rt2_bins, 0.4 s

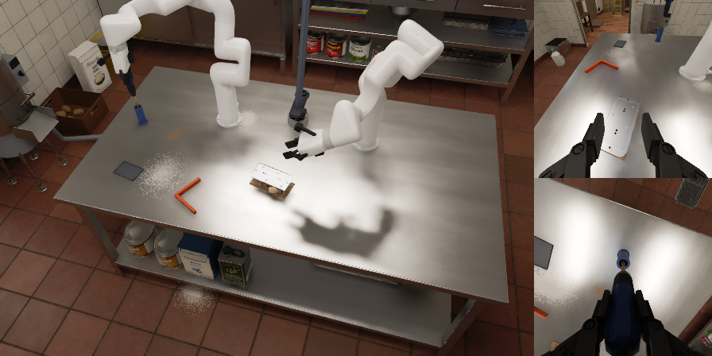R 183 -739 1029, 1 -2 -100, -96 -29 -1, 32. L 392 63 973, 10 -88 -47, -99 -11 0, 50. Camera 1519 353 2156, -62 -22 -76, -28 96 -4

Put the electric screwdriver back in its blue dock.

0 127 128 91 128 128 128 253 128 128 128 128 128 128 113
